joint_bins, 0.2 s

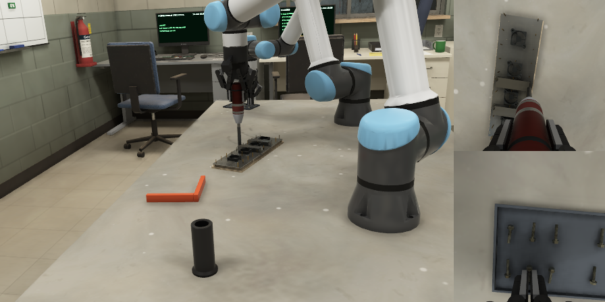R joints -48 22 116 138 91 60, 510 -721 28, -1 -1 -100, 95 -30 0, 2. L joints 35 14 97 111 90 -65, 450 -19 194, 0 -1 -100, 98 -18 0, 36. Camera 209 1367 463, 19 -93 -31, -98 -18 -5

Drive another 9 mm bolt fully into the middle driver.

128 127 128 127 128 128 2 128 129 129 129 128 128 80
